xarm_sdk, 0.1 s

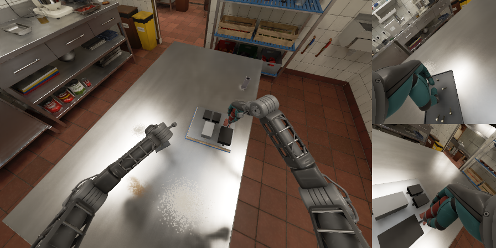R 623 -257 910, -5 1 -100, 98 20 -5, 27, tips 15 24 124, 23 65 125, 6 66 125, -10 43 56. L 563 181 794, 2 1 -100, -62 -79 -2, 2, tips 17 -35 106, 18 -59 108, 6 -43 74, -10 -40 66. Base. Head 0 58. Camera 229 0 1476, 52 0 -85, 0 -100 0
right.set_servo_cartesian([622.9, -256.9, 910.4, -177.4, -1.3, 101.6])
right.set_gripper_position(240)
right.move_thumb(14.9, 23.9, 124.2)
right.move_index(22.8, 65.5, 125.0)
right.move_middle(6.2, 66.4, 124.9)
right.move_ring(-10.2, 42.7, 55.6)
left.set_servo_cartesian([562.9, 180.7, 793.7, -179.0, -0.3, -38.1])
left.set_gripper_position(15)
left.move_thumb(17.3, -34.7, 106.3)
left.move_index(18.1, -59.5, 108.0)
left.move_middle(6.5, -43.4, 74.3)
left.move_ring(-9.7, -40.3, 65.9)
base.move(0.0, 0.0, 0.0)
head.move(0.1, 58.4)

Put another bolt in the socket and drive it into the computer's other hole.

right.set_servo_cartesian([621.5, -256.4, 904.9, -177.3, -1.3, 101.5])
right.set_gripper_position(107)
right.move_thumb(20.3, 56.1, 112.7)
right.move_index(20.7, 50.7, 119.9)
right.move_middle(5.7, 53.5, 119.9)
right.move_ring(-10.2, 42.6, 55.7)
left.set_servo_cartesian([562.1, 181.3, 793.4, -179.0, -0.3, -38.1])
left.set_gripper_position(13)
left.move_thumb(17.1, -35.1, 106.6)
left.move_index(17.8, -59.6, 108.0)
left.move_middle(6.4, -43.4, 73.7)
